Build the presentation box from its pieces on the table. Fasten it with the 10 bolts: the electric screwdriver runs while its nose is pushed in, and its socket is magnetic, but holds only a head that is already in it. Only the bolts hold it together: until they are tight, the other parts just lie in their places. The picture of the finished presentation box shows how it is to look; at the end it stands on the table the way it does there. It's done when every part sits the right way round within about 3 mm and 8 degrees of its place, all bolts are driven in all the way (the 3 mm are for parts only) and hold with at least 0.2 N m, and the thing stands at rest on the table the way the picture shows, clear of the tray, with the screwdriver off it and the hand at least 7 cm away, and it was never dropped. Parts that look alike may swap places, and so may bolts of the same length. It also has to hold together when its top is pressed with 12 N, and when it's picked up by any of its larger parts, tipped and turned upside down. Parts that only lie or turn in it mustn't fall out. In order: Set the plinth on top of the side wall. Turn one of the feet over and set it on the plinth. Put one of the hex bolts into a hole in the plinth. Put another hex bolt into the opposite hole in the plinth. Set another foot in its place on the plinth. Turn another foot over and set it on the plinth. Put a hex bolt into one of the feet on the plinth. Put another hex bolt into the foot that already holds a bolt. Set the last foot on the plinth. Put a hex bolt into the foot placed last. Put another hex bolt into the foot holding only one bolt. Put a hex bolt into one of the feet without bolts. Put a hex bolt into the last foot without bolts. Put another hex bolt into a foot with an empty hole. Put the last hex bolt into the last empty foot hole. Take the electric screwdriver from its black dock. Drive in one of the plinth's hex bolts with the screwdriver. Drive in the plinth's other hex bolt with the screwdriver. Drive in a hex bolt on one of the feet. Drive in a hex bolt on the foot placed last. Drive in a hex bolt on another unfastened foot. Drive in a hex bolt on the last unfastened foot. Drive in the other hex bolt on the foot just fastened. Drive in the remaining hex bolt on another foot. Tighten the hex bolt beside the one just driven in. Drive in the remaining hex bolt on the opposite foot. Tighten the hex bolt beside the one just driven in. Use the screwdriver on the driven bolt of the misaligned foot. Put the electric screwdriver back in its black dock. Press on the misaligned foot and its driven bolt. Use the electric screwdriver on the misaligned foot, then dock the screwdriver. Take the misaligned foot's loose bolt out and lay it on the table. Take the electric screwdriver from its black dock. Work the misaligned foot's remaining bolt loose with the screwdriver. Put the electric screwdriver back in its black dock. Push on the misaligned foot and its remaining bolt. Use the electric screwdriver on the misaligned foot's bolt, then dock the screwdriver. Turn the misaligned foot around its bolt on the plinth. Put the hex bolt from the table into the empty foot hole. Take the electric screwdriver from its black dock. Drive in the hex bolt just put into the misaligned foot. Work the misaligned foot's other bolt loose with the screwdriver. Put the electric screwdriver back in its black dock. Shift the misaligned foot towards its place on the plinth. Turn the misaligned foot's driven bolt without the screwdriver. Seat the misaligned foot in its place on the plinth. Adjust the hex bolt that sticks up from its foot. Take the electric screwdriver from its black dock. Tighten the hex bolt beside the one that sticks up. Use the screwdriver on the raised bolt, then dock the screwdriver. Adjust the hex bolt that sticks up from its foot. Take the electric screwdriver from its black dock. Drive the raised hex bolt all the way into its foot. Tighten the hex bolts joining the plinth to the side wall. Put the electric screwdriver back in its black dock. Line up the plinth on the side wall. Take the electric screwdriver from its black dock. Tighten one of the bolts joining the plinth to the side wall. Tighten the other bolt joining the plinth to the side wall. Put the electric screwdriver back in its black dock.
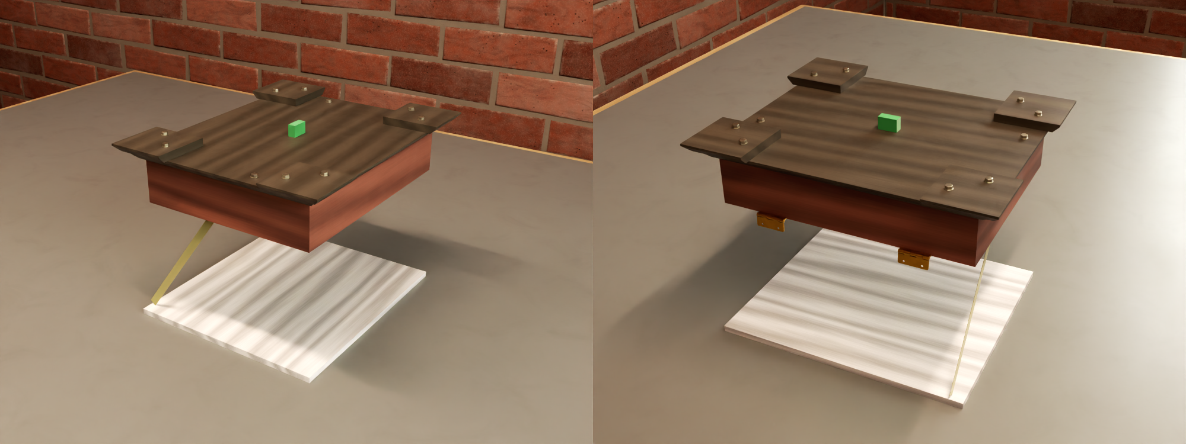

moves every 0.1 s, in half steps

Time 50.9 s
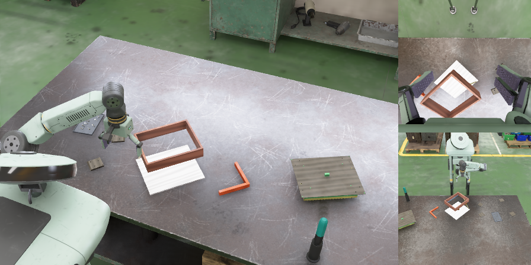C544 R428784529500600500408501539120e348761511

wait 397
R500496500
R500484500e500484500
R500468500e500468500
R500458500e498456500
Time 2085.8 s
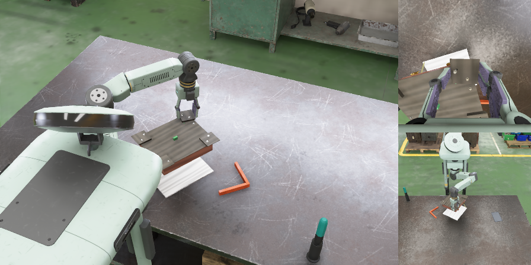C544 R482806603495600498595506532058e407754559

hold
hold
hold
R500500500500496500500
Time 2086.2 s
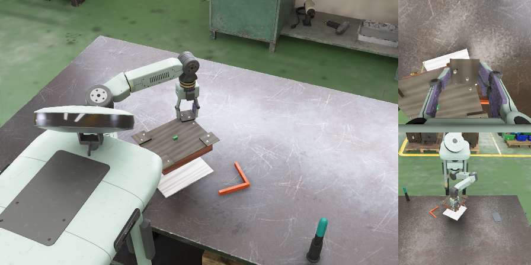C544 R482806603495600498595506532058e407754559

R500500500500492500500
R500500498500490500500
R500500498498490500500
R500500500498490500500
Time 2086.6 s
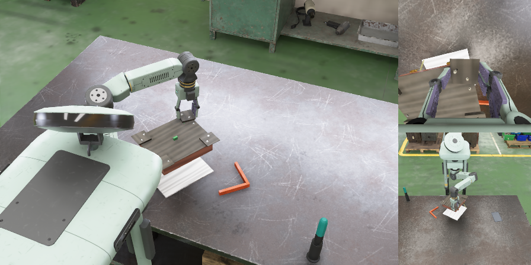C544 R481806603495600498592506538058e407753559

R500500500500490500500
R500500500500490500500
R500500498500490500500
R500500498500490500500
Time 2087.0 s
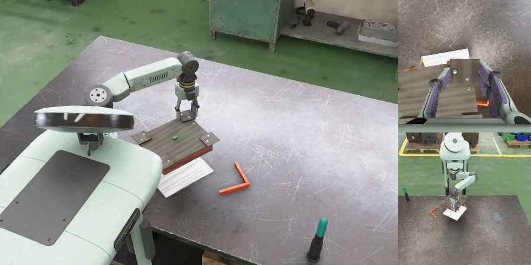C544 R481806603495600498590506544058e407753558

R500500498498490500500
R500500500500500500500
hold
hold
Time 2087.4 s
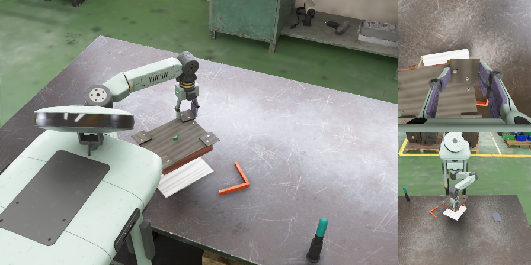C544 R481806603495600498589506545058e407753558

hold
hold
hold
hold
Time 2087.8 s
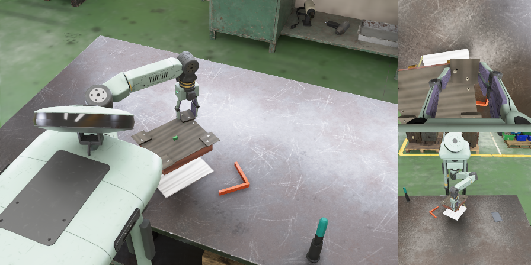C544 R481806603495600498589506545058e407753558

hold
hold
hold
hold
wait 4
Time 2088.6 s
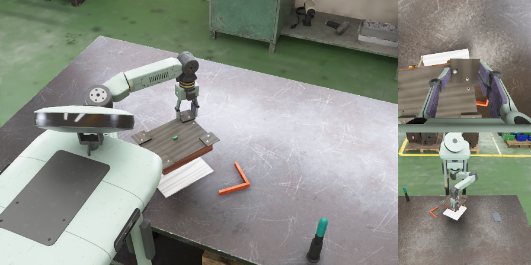C544 R481806603495600498589506545058e407753558

hold
hold
hold
hold
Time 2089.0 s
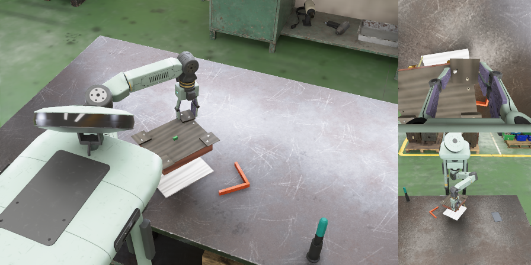C544 R481806603495600498589506545058e407753558

hold
hold
hold
hold
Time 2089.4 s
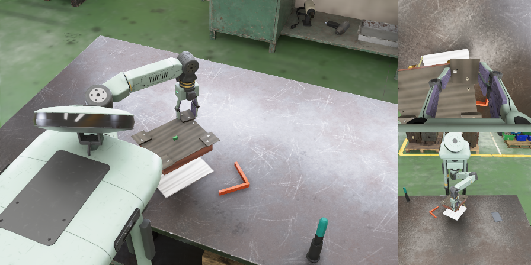C544 R481806603495600498589506545058e407753558

hold
hold
hold
hold
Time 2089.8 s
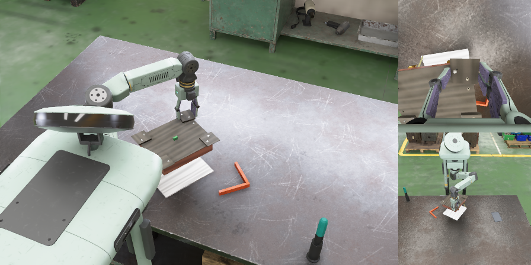C544 R481806603495600498589506545058e407753558

hold
hold
hold
hold
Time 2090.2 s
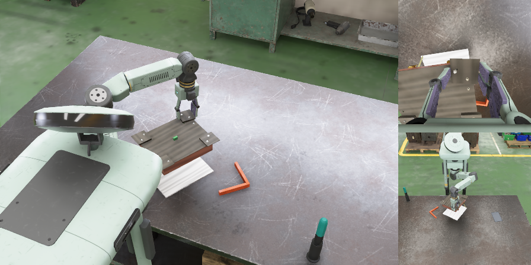C544 R481806603495600498589506545058e407753558

hold
hold
hold
hold
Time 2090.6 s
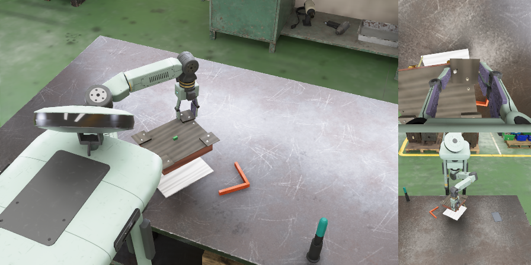C544 R481806603495600498589506545058e407753558

hold
hold
hold
hold
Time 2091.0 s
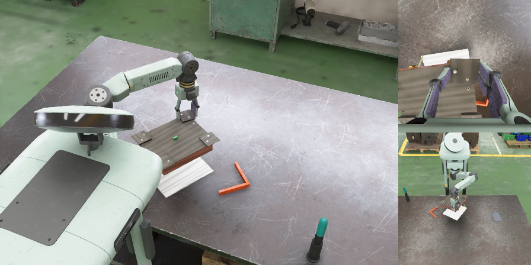C544 R481806603495600498589506545058e407753558

hold
hold
hold
hold
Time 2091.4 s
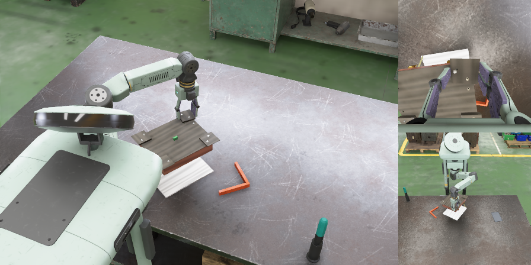C544 R481806603495600498589506545058e407753558

hold
hold
hold
hold
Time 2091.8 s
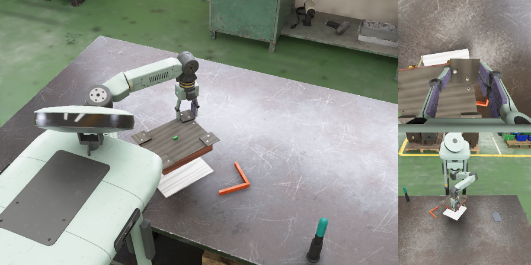C544 R481806603495600498589506545058e407753558

hold
hold
hold
hold
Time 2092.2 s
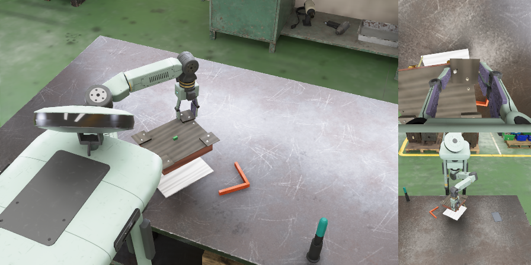C544 R481806603495600498589506545058e407753558

hold
R500500500500498500500
R500500500500496500500
R500500500500494500500
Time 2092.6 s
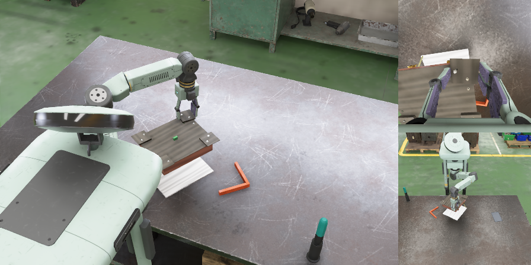C544 R481806603495600498589506545058e407753558

R500500500500492500500
R500500500500500500500
hold
hold
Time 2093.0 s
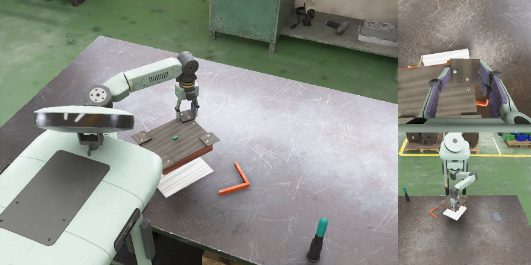C544 R481806603495600498589506545058e407753558

hold
hold
hold
hold
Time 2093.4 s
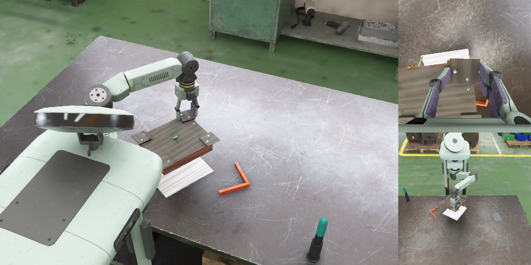C544 R481806603495600498589506545058e407753558

hold
hold
hold
hold
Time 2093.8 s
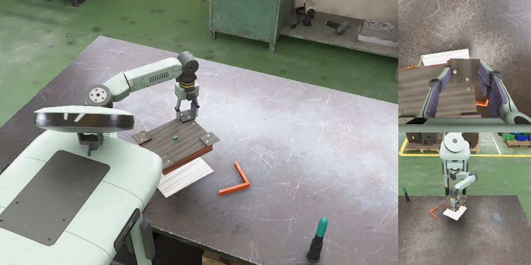C544 R481806603495600498589506545058e407753558

hold
hold
hold
hold
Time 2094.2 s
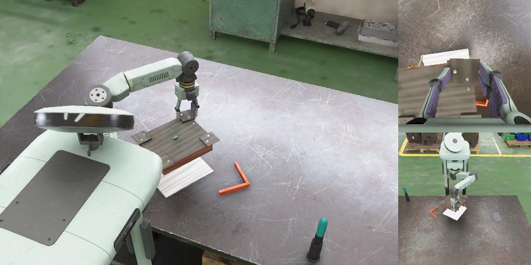C544 R481806603495600498589506545058e407753558

hold
hold
hold
hold
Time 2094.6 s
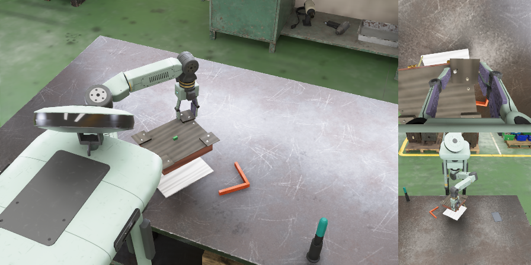C544 R481806603495600498589506545058e407753558

hold
hold
hold
hold
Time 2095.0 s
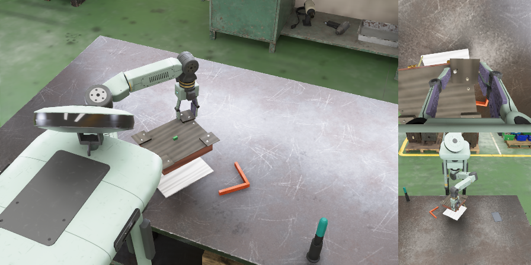C544 R481806603495600498589506545058e407753558

hold
hold
hold
hold
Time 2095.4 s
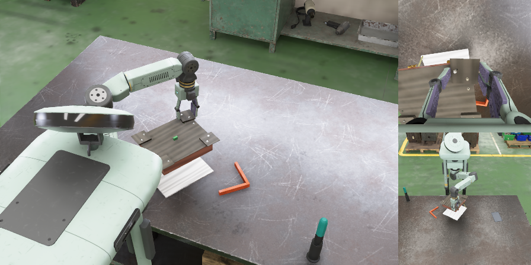C544 R481806603495600498589506545058e407753558

hold
hold
hold
hold
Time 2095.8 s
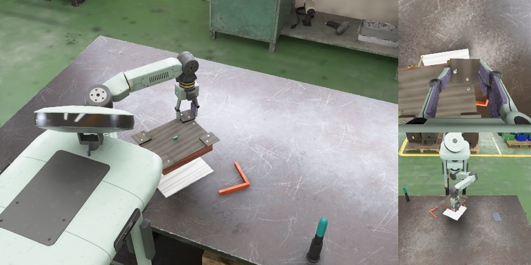C544 R481806603495600498589506545058e407753558

hold
hold
hold
hold
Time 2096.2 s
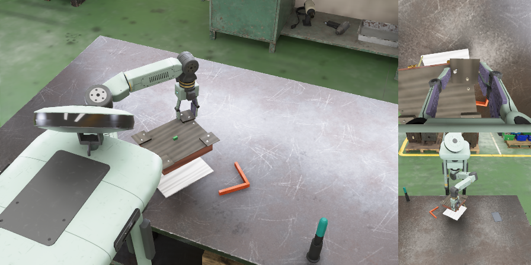C544 R481806603495600498589506545058e407753558

hold
hold
hold
hold
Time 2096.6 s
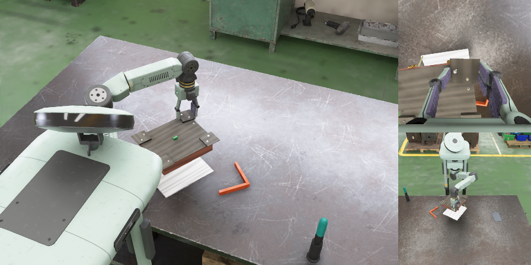C544 R481806603495600498589506545058e407753558

hold
hold
hold
hold
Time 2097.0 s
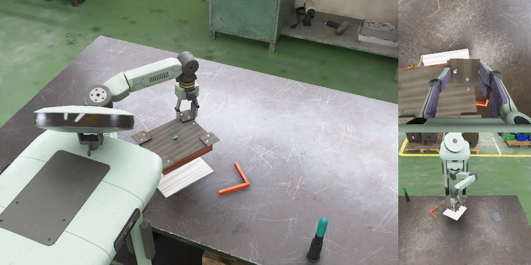C544 R481806603495600498589506545058e407753558

hold
R500500500500502500500
R500500502500504500500
R500500502500506500500
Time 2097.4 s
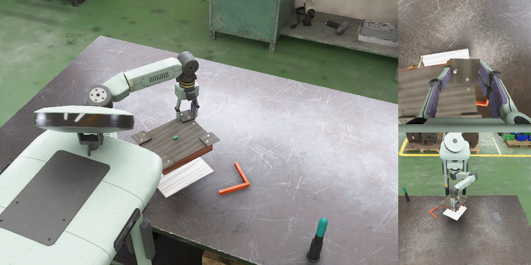C544 R481806603495600498589506544058e407753558

hold
R500500500500502500500
hold
hold
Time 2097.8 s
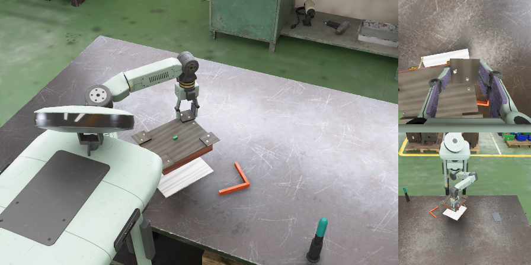C544 R481806603495600498590506542058e407753558

hold
hold
hold
hold
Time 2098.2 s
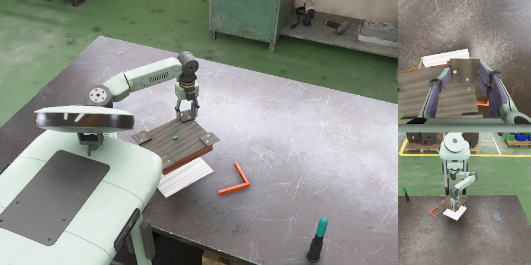C544 R481806603495600498590506542058e407753558

R500500500498500502500
hold
hold
R500500500499500504500
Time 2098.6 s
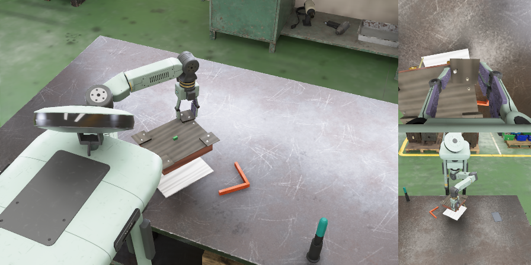C544 R481806603494600497590506542058e407753558

hold
hold
hold
hold
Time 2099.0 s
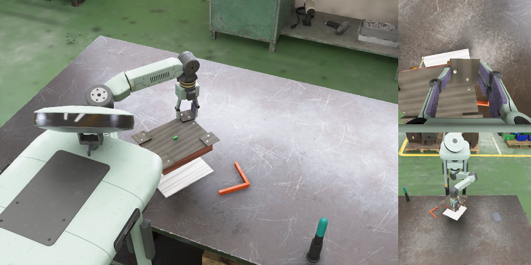C544 R481806603494600497590507542058e408753558

hold
hold
hold
hold
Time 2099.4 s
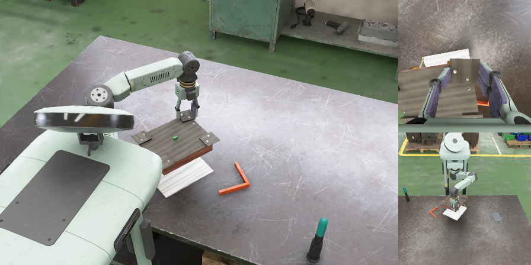C544 R481806603494600497590507542058e408753559

hold
hold
hold
R500500500498496502500
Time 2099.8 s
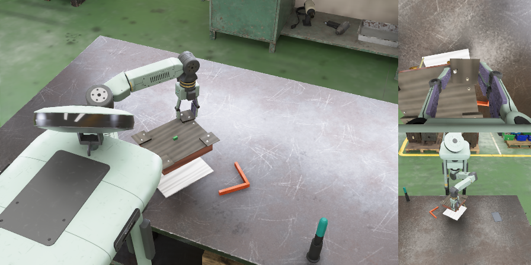C544 R481806603494600497590507542058e408753558

R500500500498494502500
R500500500498494502500
R500500498498494502500
R500500498498492502500
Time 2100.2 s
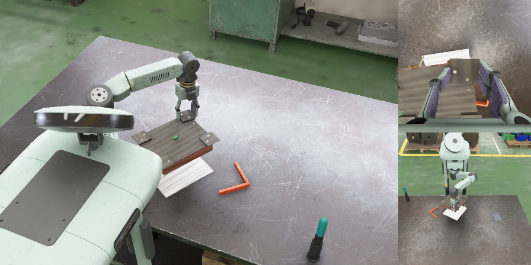C544 R481806603494600497589507545058e408752558

R500500498498492502500
R500500500500500500500
hold
hold
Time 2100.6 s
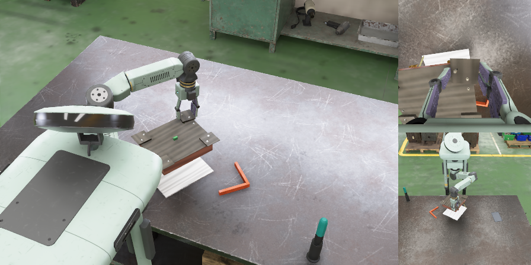C544 R481806603493600497589507545058e408752558

hold
hold
hold
hold
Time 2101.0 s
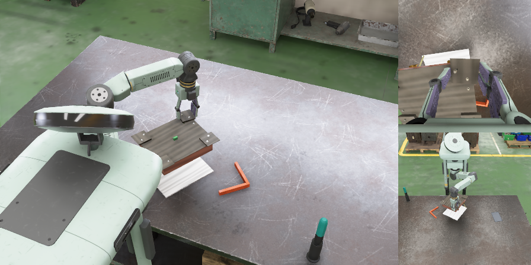C544 R481806603493600497589507545058e408752558

hold
hold
hold
hold
